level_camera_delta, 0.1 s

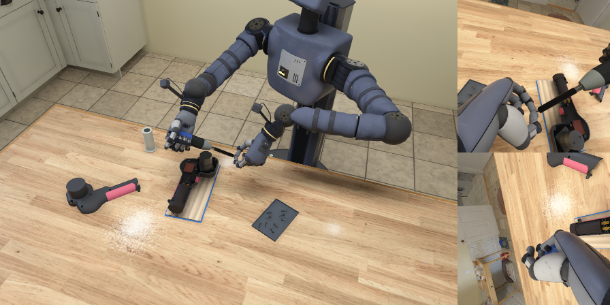R -151 720 746, 13 -5 -99, -57 81 -12, 0, tips 37 64 103, 20 39 69, 5 37 69, -9 34 68, -23 32 67. L 24 841 828, -66 67 33, 16 -31 94, 0, tips 18 -40 106, 19 -52 107, 6 -45 62, -10 -43 56, -22 -42 51. Base. Camera 1016, 0 70 71, 100 0 0

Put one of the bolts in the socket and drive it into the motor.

R501499500501500499500t497510494i500506483m500507482r499506479l501507478 L502500499501501501500t502490495i503512490m500501501r500500500l501501501 B500500500
